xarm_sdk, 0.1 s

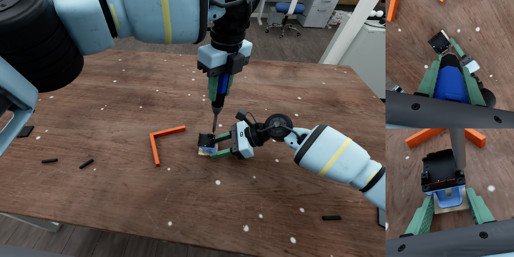R 559 -15 775, -2 82 -57, 100 3 0, 52. L 583 -6 983, 0 1 -100, 64 -76 -1, 33. Base. Head 8 48. Camera 210 11 1254, 66 9 -74, 14 -99 0
right.set_servo_cartesian([559.4, -14.7, 775.1, 180.0, -54.9, 91.7])
right.set_gripper_position(401)
left.set_servo_cartesian([583.3, -5.8, 982.5, -179.7, -0.4, 40.1])
left.set_gripper_position(251)
base.move(0.0, 0.0, 0.0)
head.move(7.9, 48.1)

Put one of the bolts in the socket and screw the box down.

right.set_gripper_position(326)
left.set_servo_cartesian([582.3, -5.9, 978.9, -179.8, -0.4, 40.1])
left.set_gripper_position(0)
base.move(0.1, 0.2, 0.0)
